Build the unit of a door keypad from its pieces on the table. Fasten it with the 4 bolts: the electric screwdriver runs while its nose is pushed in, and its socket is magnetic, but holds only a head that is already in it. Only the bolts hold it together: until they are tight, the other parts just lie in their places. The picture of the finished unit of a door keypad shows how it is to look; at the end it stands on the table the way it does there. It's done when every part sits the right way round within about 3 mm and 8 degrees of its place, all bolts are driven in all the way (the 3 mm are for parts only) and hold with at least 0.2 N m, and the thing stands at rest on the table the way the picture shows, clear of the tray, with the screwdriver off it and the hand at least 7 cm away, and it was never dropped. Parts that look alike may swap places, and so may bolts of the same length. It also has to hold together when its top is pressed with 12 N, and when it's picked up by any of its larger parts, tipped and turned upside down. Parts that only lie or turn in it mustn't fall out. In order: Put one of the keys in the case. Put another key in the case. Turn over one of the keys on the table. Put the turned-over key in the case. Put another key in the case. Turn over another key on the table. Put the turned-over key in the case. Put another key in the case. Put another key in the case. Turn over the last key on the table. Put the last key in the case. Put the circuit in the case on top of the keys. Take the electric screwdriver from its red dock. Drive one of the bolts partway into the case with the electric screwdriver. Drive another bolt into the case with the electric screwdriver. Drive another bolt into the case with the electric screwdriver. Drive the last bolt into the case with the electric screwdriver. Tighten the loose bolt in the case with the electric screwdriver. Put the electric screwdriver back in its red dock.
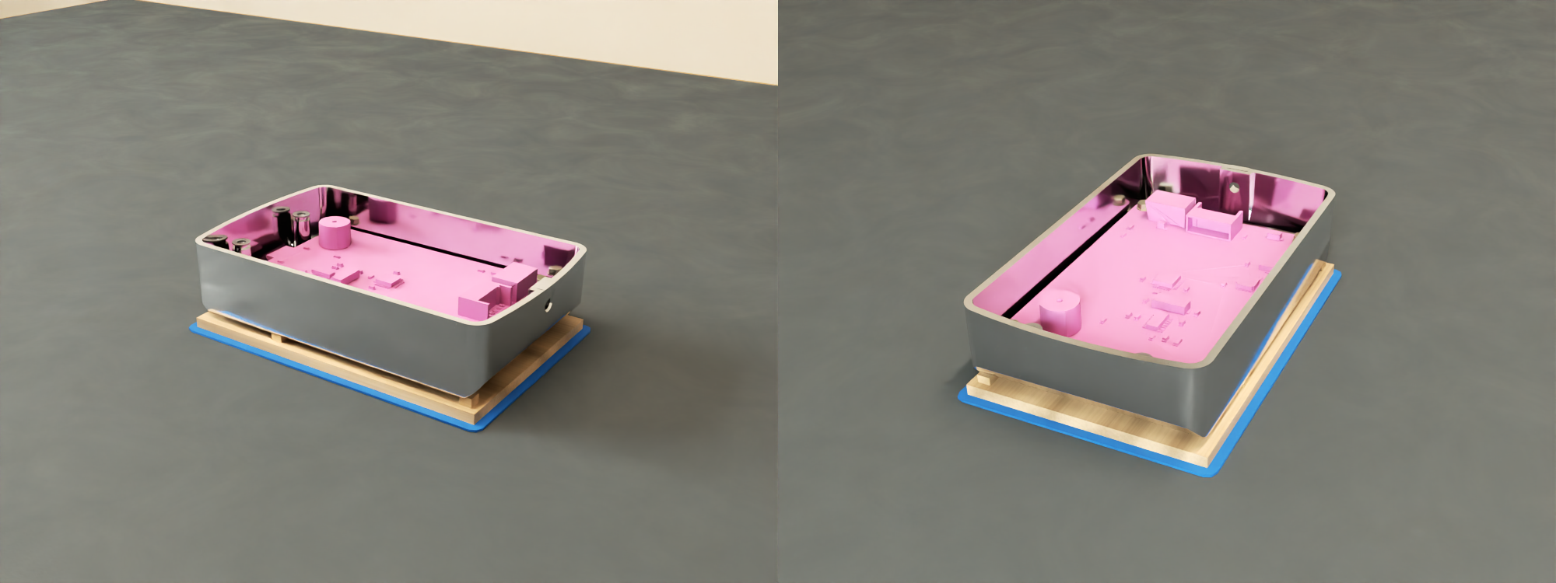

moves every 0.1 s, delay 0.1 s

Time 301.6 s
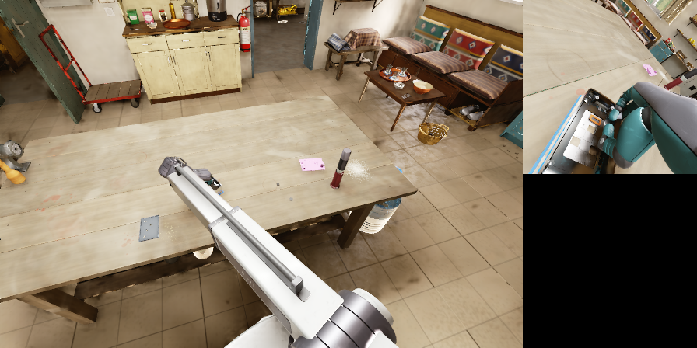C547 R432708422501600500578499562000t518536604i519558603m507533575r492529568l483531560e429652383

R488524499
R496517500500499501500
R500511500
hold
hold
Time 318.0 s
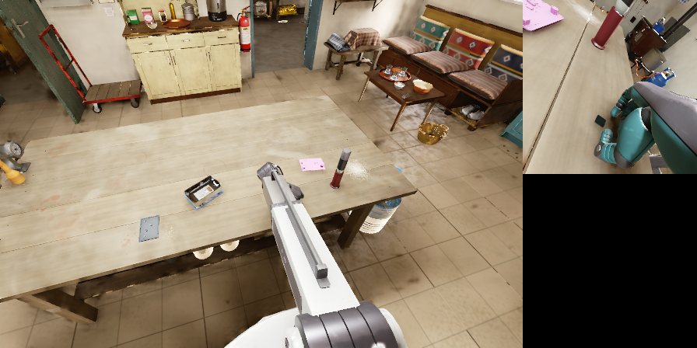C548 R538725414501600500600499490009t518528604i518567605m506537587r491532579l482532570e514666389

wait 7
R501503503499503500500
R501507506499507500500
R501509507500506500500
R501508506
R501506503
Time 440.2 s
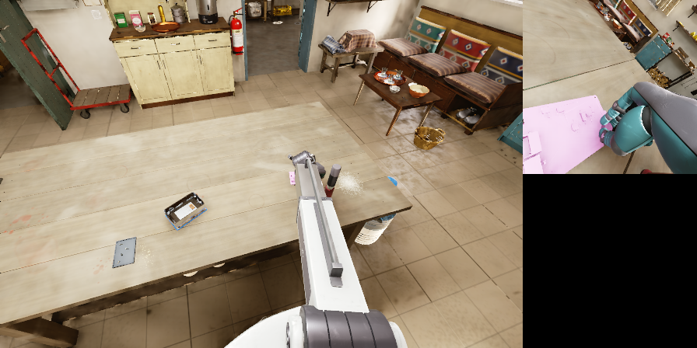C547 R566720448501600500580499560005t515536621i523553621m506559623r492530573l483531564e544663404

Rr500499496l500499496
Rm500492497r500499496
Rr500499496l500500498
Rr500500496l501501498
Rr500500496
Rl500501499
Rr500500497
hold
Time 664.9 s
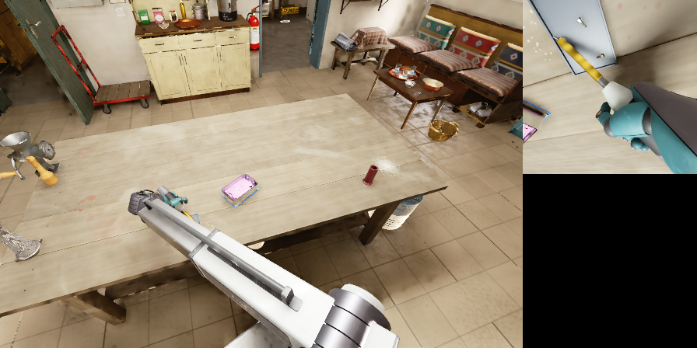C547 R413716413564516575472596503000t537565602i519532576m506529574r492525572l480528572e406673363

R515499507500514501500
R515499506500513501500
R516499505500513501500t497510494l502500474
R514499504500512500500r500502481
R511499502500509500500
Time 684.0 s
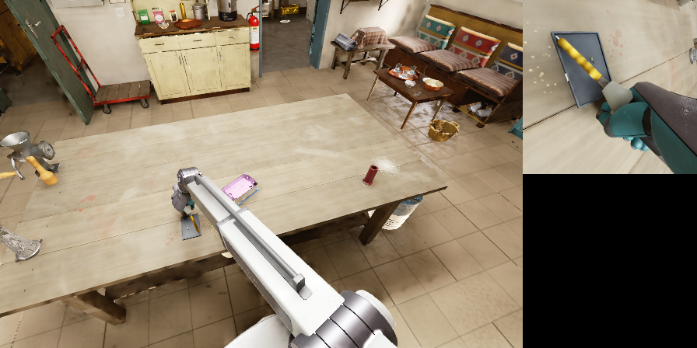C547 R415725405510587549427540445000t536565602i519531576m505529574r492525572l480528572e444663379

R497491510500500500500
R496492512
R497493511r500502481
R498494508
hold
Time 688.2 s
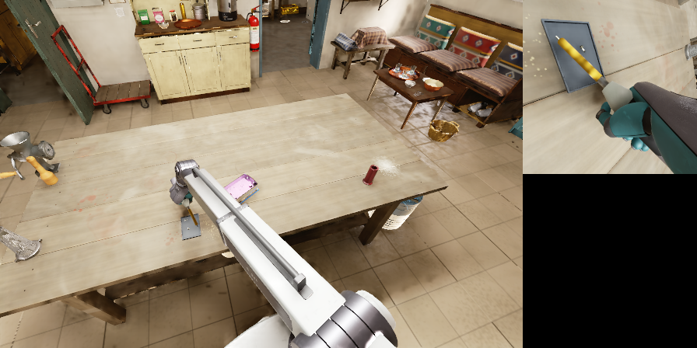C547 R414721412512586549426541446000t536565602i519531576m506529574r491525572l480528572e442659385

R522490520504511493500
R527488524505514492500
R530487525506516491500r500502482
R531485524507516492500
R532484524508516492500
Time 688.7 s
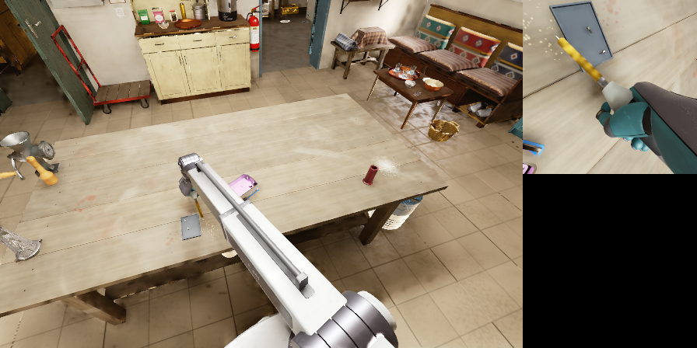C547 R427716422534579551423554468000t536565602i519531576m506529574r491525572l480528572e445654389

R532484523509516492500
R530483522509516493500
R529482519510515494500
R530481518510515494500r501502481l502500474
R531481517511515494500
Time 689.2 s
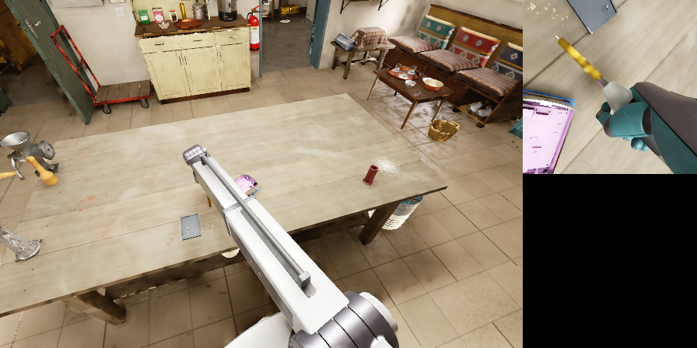C547 R443708433555567550425566496000t536565602i519531576m506529574r492525572l480528572e449651391

R531481516512515494500m499501489
R530481514512515495500
R528481513512514495500l503500474
R527482513513514496500
R526482512514513496500m500501489
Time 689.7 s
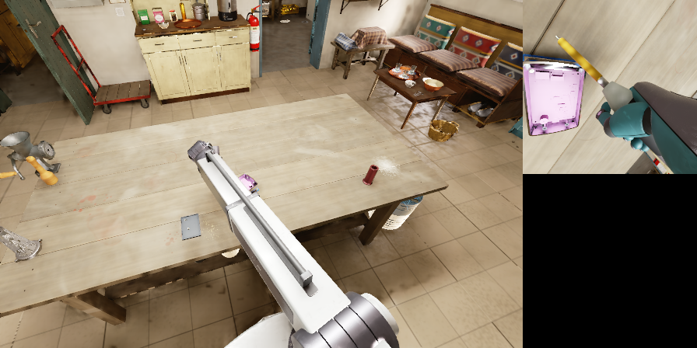C547 R460697441576549544436570532000t536565602i519531576m505529574r492525572l479528572e454647392

R526483511515512496500
R525483510515512496500r500502482
R524485508516511497500
R523486507516510497500m501501489
R523487506517509497500
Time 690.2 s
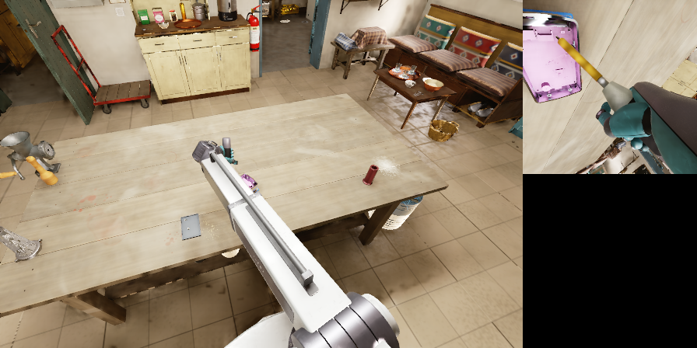C547 R474689446587533537451560563000t536565602i519531576m505529574r492525572l480528572e458649390

R522488506517509497500
R521490505517508498500i499499476
R520492506518507498500
R518496505517505498500r499502481
R516499505516504498500i500499476
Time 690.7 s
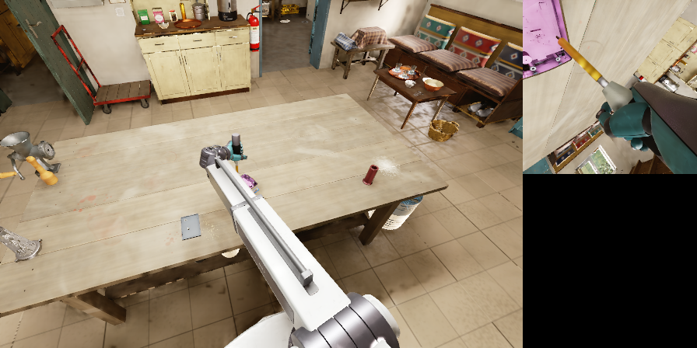C547 R485683448593518532464538585000t536565602i519531576m506529574r492525572l480528572e462656389

R513503504513503498500
R509509504508502499500m500501489
R504510503
R501508501501500500500
hold
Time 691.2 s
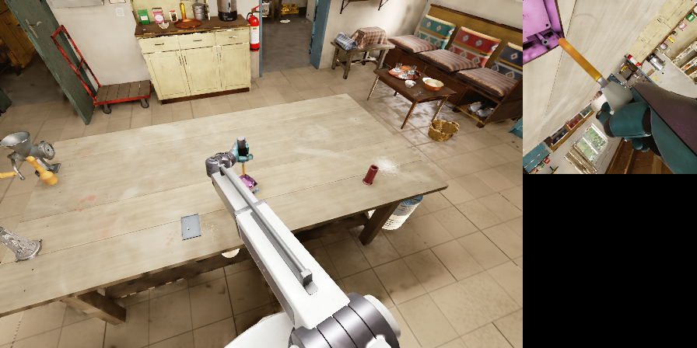C547 R489686450595510530468525592000t536565602i519531576m506529574r491525572l479528572e463664389

Rr500502482
hold
hold
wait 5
Rr501502482
hold
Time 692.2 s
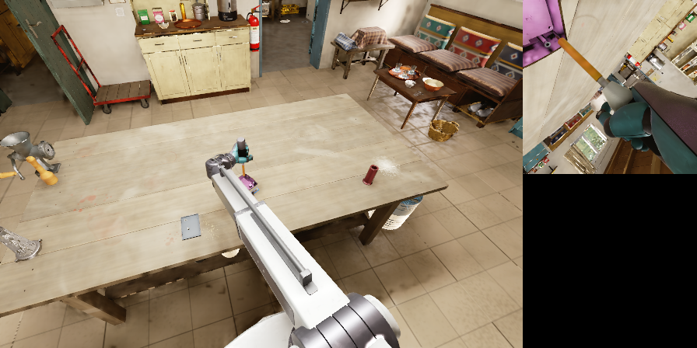C547 R489687450595510530468524592000t536565602i519531576m506529574r492525572l479528572e463664389

hold
hold
Ri501499476
hold
Rr500502482
Ri500499476
hold
Rm499501489
Rr499502482
hold
Rm500501489
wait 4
Rr500502482
Rm501501489
hold
hold
hold
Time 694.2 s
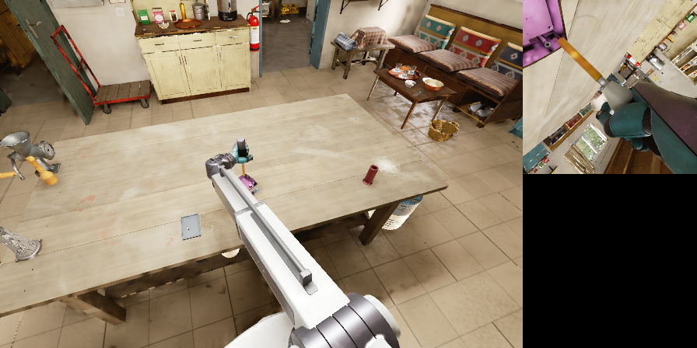C547 R489687450595510530468524592000t536565602i519531576m506529574r492525572l479528572e463664389

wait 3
Rm500501489
R501500500r501502482
R500501500
R500502500
R499504500
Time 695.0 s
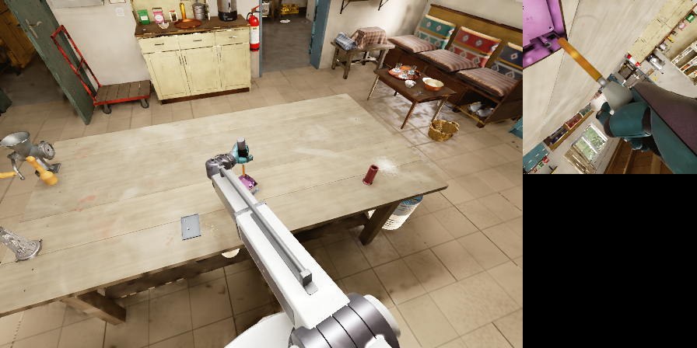C547 R489687450595510530468524592000t536565602i519531576m506529574r492525572l480528572e463665389

R499506500
R500506500i499499476
R500505500r500502482
R500504500
R501503501i500499476
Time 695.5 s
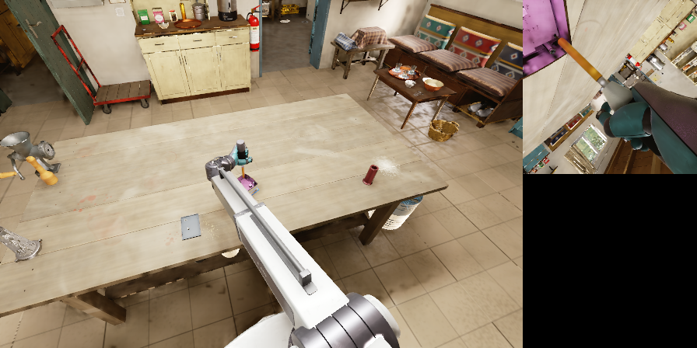C547 R488690450595509530468524592000t536565602i519531576m506529574r492525572l480528572e462667389

R501501501
Rr499502482
hold
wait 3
R501500500
hold
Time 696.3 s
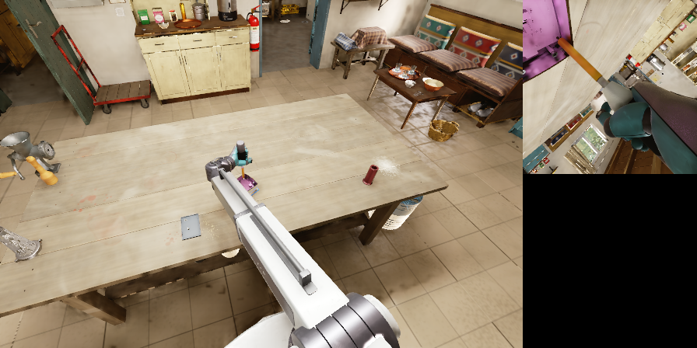C547 R488691450595510530468524592000t536565602i519531576m506529574r491525572l479528572e462668389

hold
R500500501r500502482
R500501501
hold
R501501500
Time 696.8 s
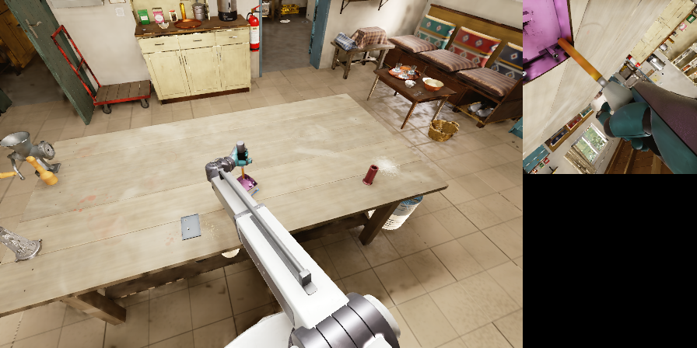C547 R488691450595510530468525592000t536565602i519531576m506529574r492525572l479528572e462669389

hold
Rm499501489
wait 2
Rr501502482
Rm500501489
R501501501i501499476
Rm501501489
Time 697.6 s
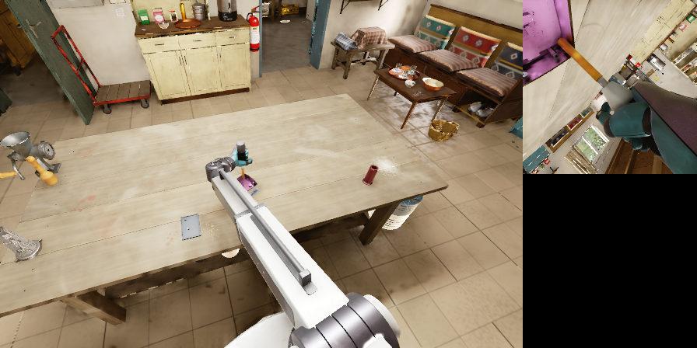C547 R488692450595510530468524591000t536565602i519531576m505529574r492525572l479528572e462669389

R500502500
R500503500501500499500
Ri500499476
R501503501r500502481
hold
hold
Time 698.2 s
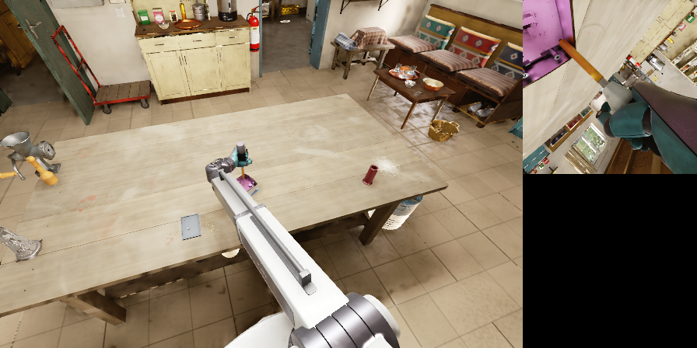C547 R488692450595510531468524592000t536565602i519531576m506529574r492525572l479528572e462670389

hold
hold
hold
hold
hold
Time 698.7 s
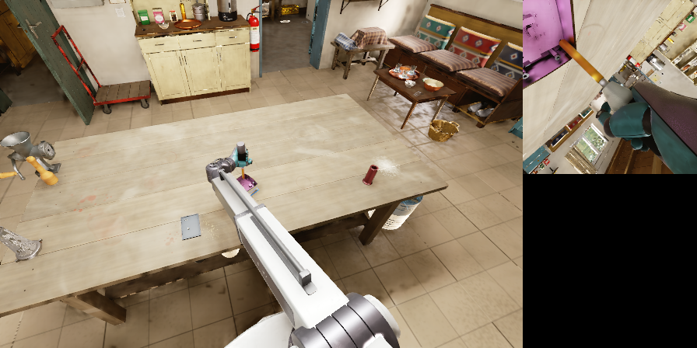C547 R488692450595510531468524592000t536565602i519531576m506529574r492525572l479528572e462670389

Rr499502482
hold
hold
Rt497510494
hold
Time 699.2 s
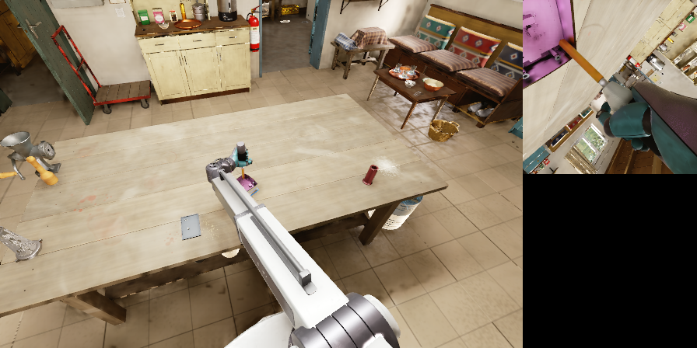C547 R488692450595510531468524592000t536565602i519531576m506529574r491525572l479528572e462670389

Rr500502482
hold
hold
hold
hold
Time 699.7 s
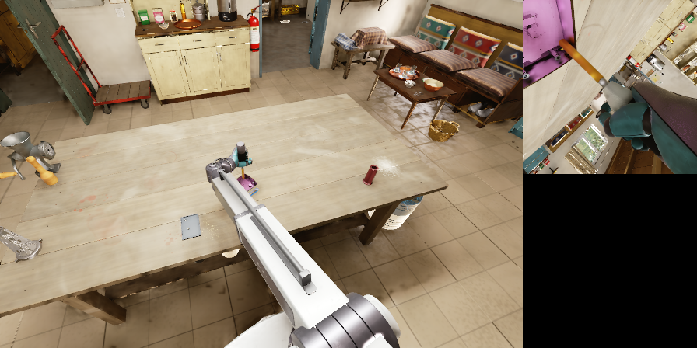C547 R488692450595510531468524592000t536565602i519531576m506529574r492525572l479528572e462670389

hold
Rm500502489r501502482
hold
hold
R501502501
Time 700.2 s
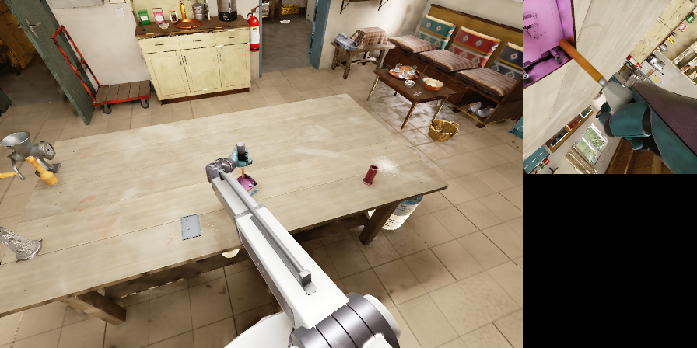C547 R488693450595510531468524592000t536565602i519531576m506529574r492525572l479528572e462670389

hold
hold
R500502501m500501489r500502482
hold
Rl504500474
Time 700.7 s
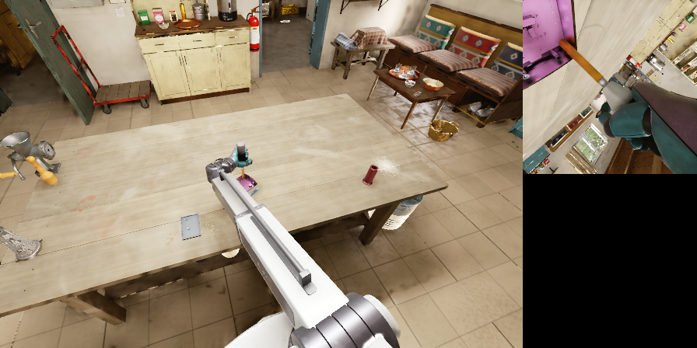C547 R488693450595510531468524592000t536565602i519531576m505529574r492525572l479528572e462670389

R501502501
R501503501i499499476
Rl503500474
hold
Ri500499476
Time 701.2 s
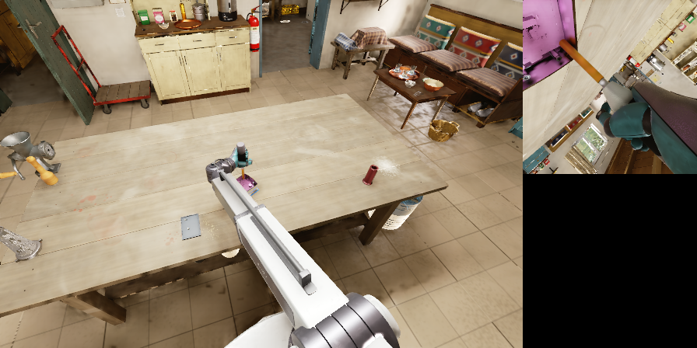C547 R488693450595510531468524592000t536565602i519531576m505529574r492525572l480528572e462670389

hold
hold
Rl503500474
Rr499502482
hold
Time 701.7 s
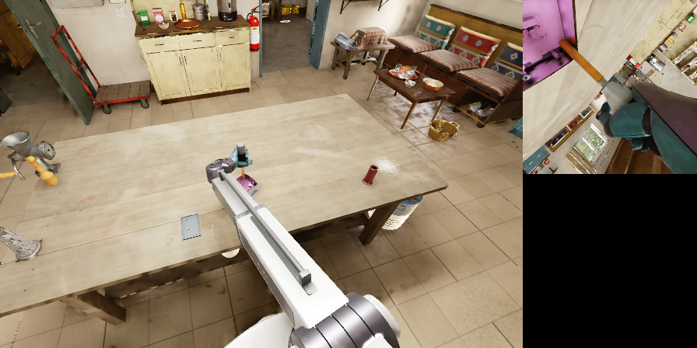C547 R488693450595510531468524592000t536565602i519531576m505529574r492525572l479528572e462670389

R501503501
hold
Ri501499476
Rr500502481
hold
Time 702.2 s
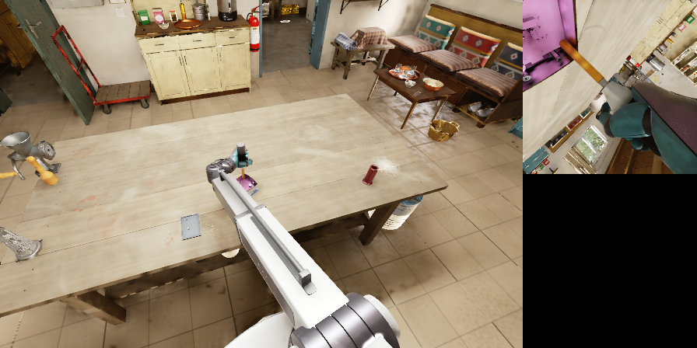C547 R488693450595510531468524591000t536565602i519531576m505529574r491525572l479528572e462670389

hold
Rr501502481
hold
Rl502500474
hold
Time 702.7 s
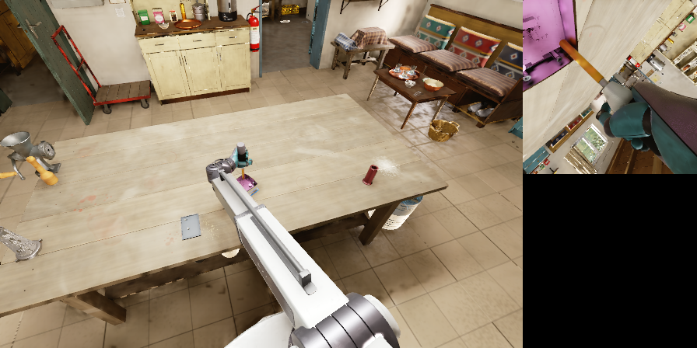C547 R488693450595510531468524592000t536565602i519531576m505529574r492525572l479528572e462670389

hold
Ri500499476l503500474
hold
Rm501501489
hold
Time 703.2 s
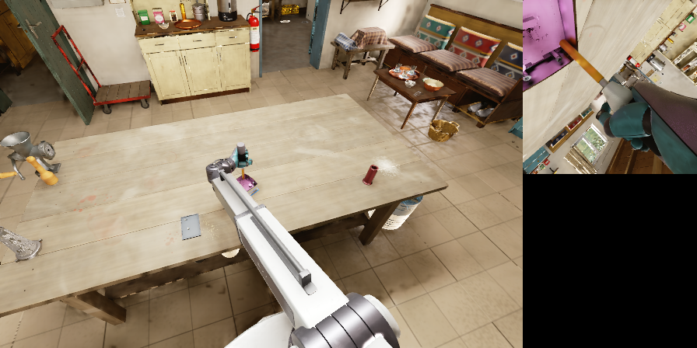C547 R488693450595510531468524592000t536565602i519531576m505529574r492525572l479528572e462670389

Rr500502481
R500502501
hold
hold
R501501501t498510494
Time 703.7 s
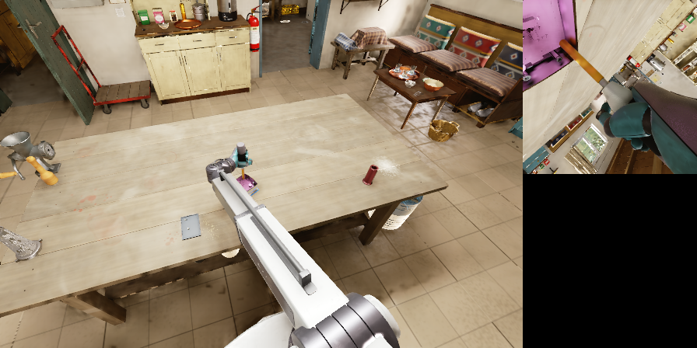C547 R488693450595510531468524592000t536565602i519531576m506529574r492525572l479528572e462670389

R501499501l503500474
R501498501500500500500m500501489
R501497501500500501500
R501497501
R500496500
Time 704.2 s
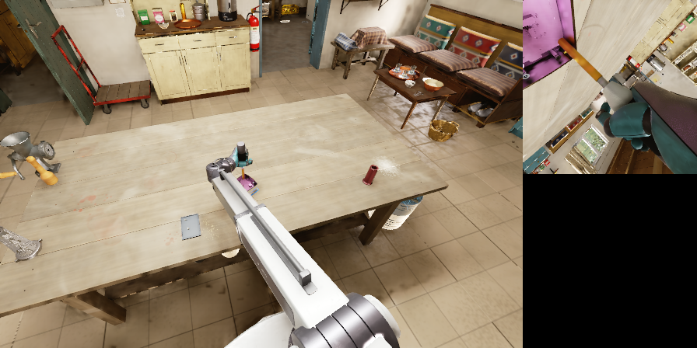C547 R489693450595511531467524591000t537565603i519531576m506529574r492525572l479528572e463669389

R500494500
R500494500
R501495501
R501495501t497510493
R501492501
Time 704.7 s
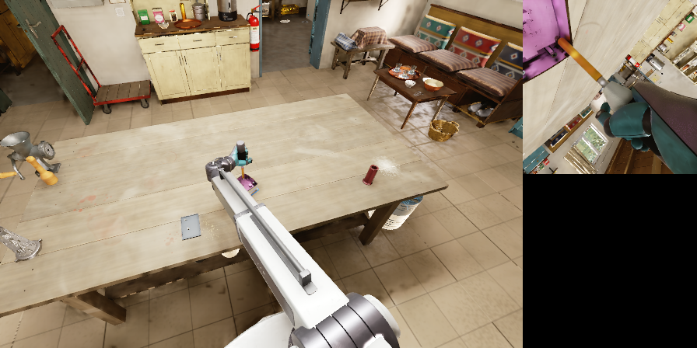C547 R488691450595510531468524592000t537565603i519531576m506529574r492525572l479528572e462668389

R500490500
R500488500m500500489
R500487499
R496488497
R492491495
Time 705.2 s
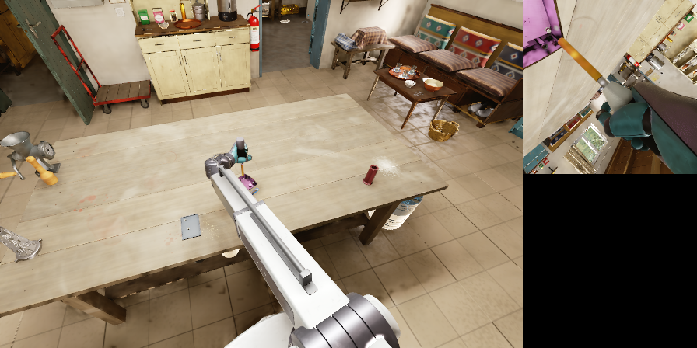C547 R488686450595510531468524592000t537565602i519531576m506529574r492525572l479528572e462663388

R490495494
R490497494r499502481
R493498496
hold
hold
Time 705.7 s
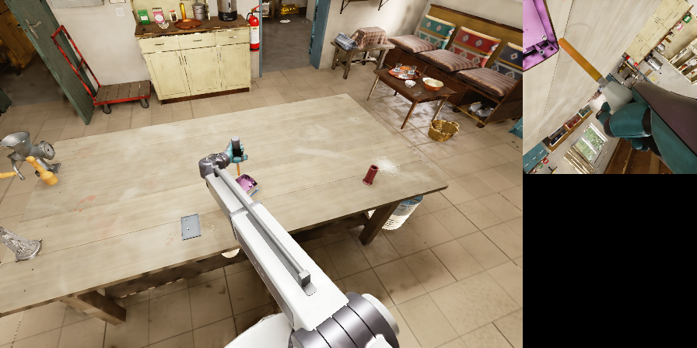C547 R483683447595510531468524592000t537565602i519531576m506529574r491525572l479528572e458661386

hold
Rr500502481
hold
hold
Rm500501489
hold
hold
hold
hold
hold
hold
Rr501502481
hold
hold
hold
hold
hold
Rr500502481
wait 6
Ri499499476r499501480
hold
hold
hold
Ri500499476r500502481
hold
hold
hold
R499499501498500500500
R496499502496499500500
R491498502493497499500l504500474
R484498503489495497500
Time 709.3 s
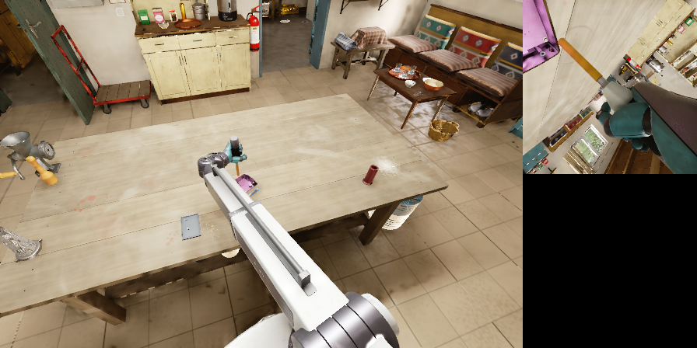C547 R482683447594510531467528590000t537565602i519531576m505529574r492525572l479528572e458661386

R478500504486494496500
R475502505484492495500l503500474
R473503504483491495500
R473504504484490495500r501502481
R473506503484490496500
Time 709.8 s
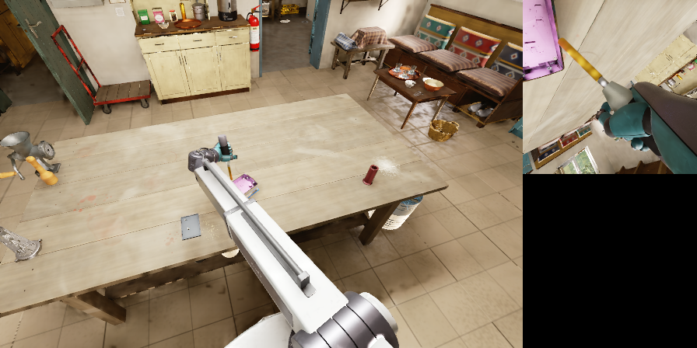C547 R469684450591510541460554574000t537565602i519531576m505529574r492525572l480528572e450656389

R473507502484489496500
R472508500485488496500i501499476
R472509499486487496500
R471510498486487496500r500502481
R471511497486487496500
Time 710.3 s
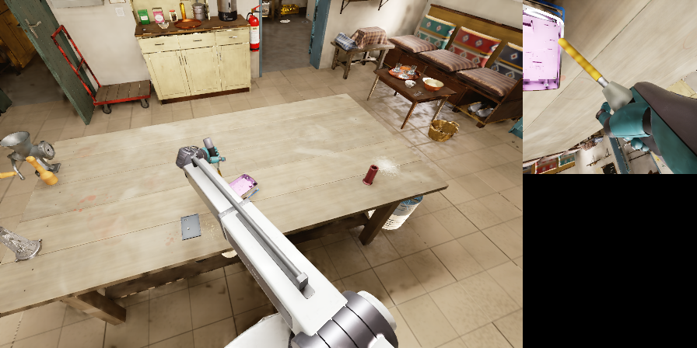C547 R452690450581515557454577545000t537565602i519531576m505529574r492525572l480528572e439654392

R471512495487486497500l502500474
R471512492487485497500i500499476
R470512490488485497500
R469511488488485497500
R470512487488484497500l503500474
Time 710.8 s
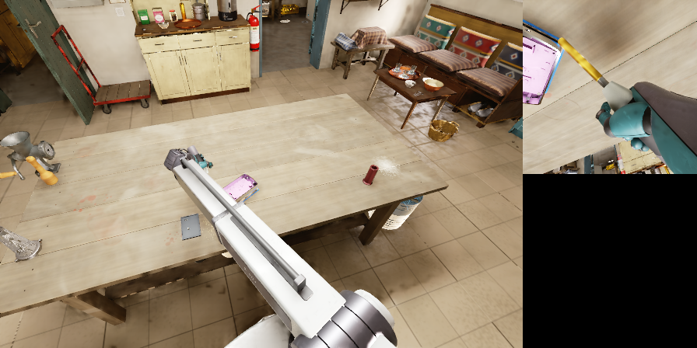C547 R435697447565523573453587514000t537565602i519531576m505529574r492525572l479528572e430655389

R470513486489484497500
R470513485489484498500
R470513484490484498500r499502481
R470512482490483498500
R471511480490482498500
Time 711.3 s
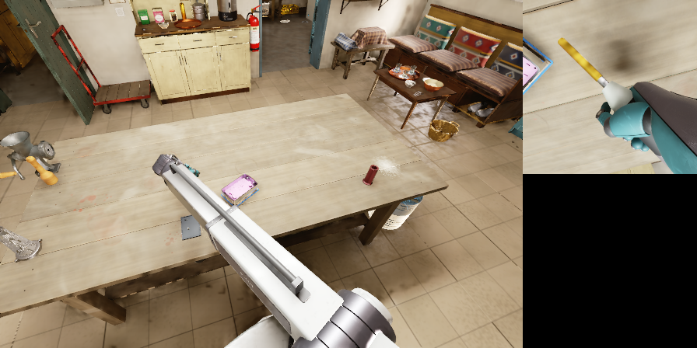C547 R419704440546533583459590487000t537565602i519531576m505529574r492525572l479528572e424656386

R472511478491482499500
R472511476491482499500
R474510475492482499500r500502481
R474508473492482499500
R475507471492482500500m500502489
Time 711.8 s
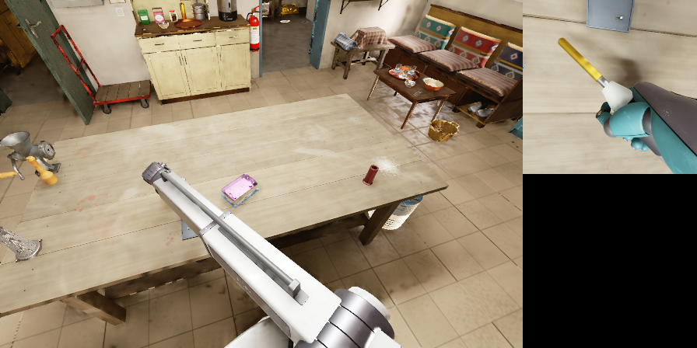C547 R402711426516545588473588460000t537565602i519531576m505529574r492525572l479528572e417658377

R477507470493482500500i499499476
R478507468493481500500
R479507467493481501500
R480506466494481501500
R481505465495481501500i500499476
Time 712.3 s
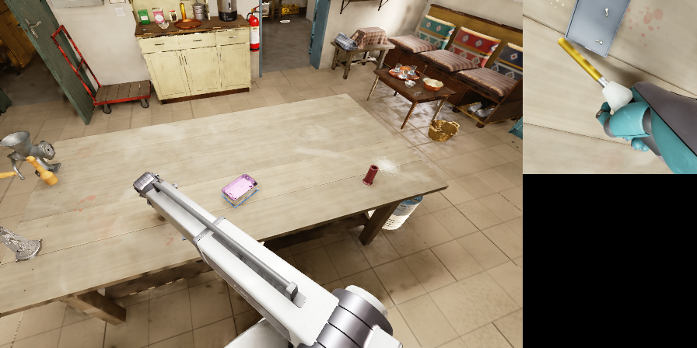C547 R389715411490553584488583446000t537565602i519531576m505529574r492525572l479528572e414659369

R482504465495481502500
R484503466494481502500
R486502466495481503500m501501489
R489502468496481503500
R491502471496484503500r501502481
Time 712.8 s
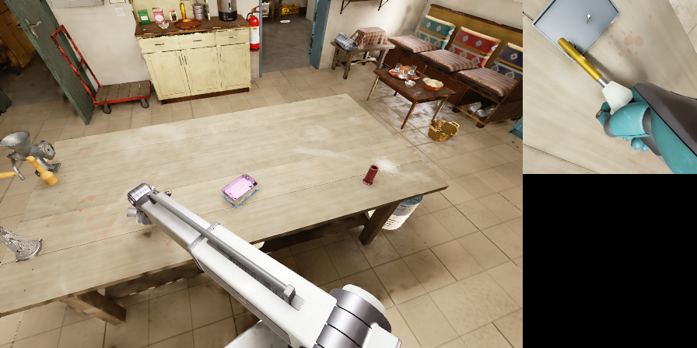C547 R379718392460558571506579439000t537565602i519531576m506529574r492525572l479528572e414660358

R493501479497488502500
R496500487498492501500
Rm500501489
Rr500502481
hold
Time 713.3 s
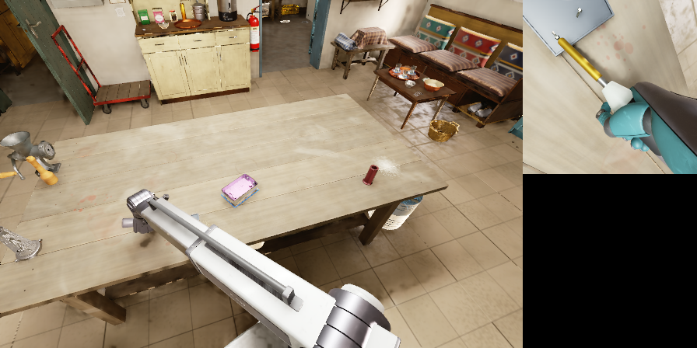C547 R376719383448559562514578438000t537565602i519531576m506529574r492525572l479528572e415661353

Rt497510494
R501499500499500499500
Ri501499476
hold
Rl504500474
hold
Ri500499476
Rl503500474
hold
hold
Rr499502481
hold
hold
Rm500501489
Rr500502481
Rl503500474
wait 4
Rm500500489l502500474
hold
Rt497509494
Rl503500474
hold
Ri499499476r501502481
hold
hold
hold
Ri500499476r500502481
R501499501
R501501501499500499500
R502504502499501499500
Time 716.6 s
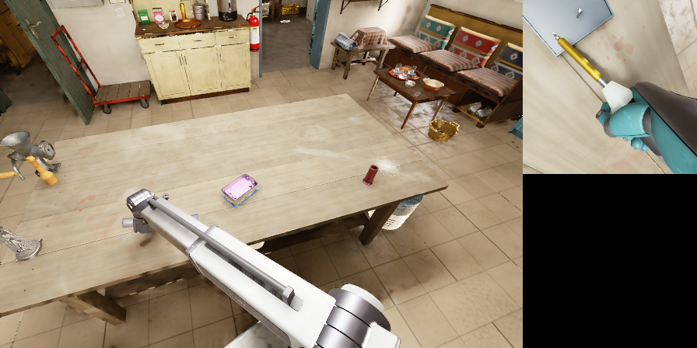C547 R376719384449559562514577438000t536565602i519531576m505529574r492525572l479528572e415661353

R502505504499502499500
R503505504499502500500
R503504503m500501489
R503503502
R503502501
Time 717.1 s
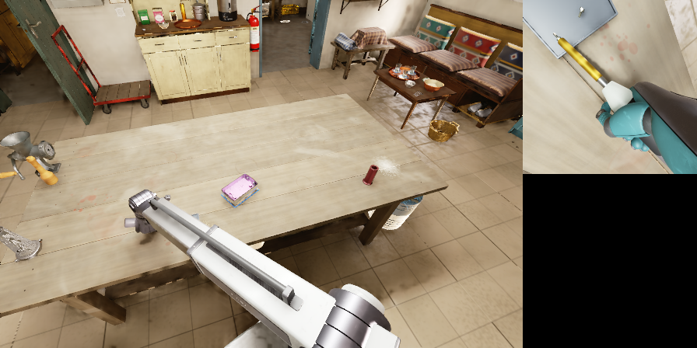C547 R377722385450560563513577437000t536565602i519531576m505529574r492525572l479528572e415663354

R503501501
Rl504500474
R502500501
Ri501499476
Rl503500474
hold
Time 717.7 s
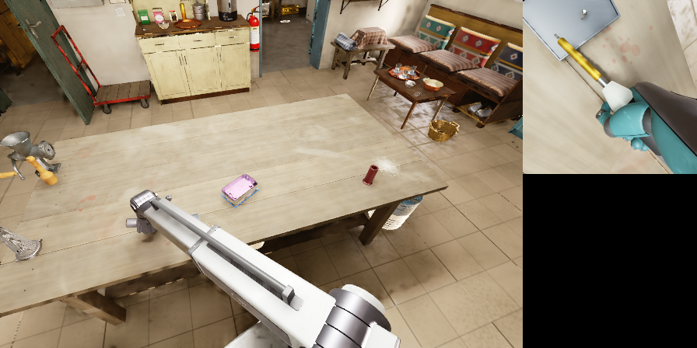C547 R378723385451560563514577437000t536565602i519531575m505529574r492525572l480528572e416664355

Rr499502481
hold
hold
Ri500499476
hold
Rr500502481
hold
hold
hold
Rl502500474
hold
hold
Rl503500474
Rr501502481
hold
Rm501501489
hold
Rt498509494
hold
hold
Rr500502481
hold
Rl503500474
Rm500501490
hold
Ri499499476
Rr499502482
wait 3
R501499501499501500500
R502499502i500499476m500501489
R504500503t497509494
R506500503499501501500r500502481
R507499503
